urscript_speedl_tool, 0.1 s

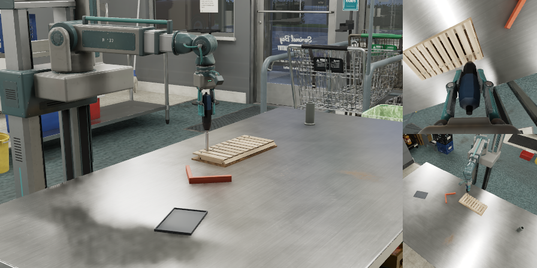R 12 407 1911, 1 100 0, -86 2 -50, 30. Base. Camera 578, 0 25 97, 100 1 0

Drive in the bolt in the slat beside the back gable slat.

speedl(in_tool([0.004, 0.015, -0.034, 0.11, -0.03, 0.00]), a=5)
rq_move(201)
set_base([0.000, 0.000, 0.00])
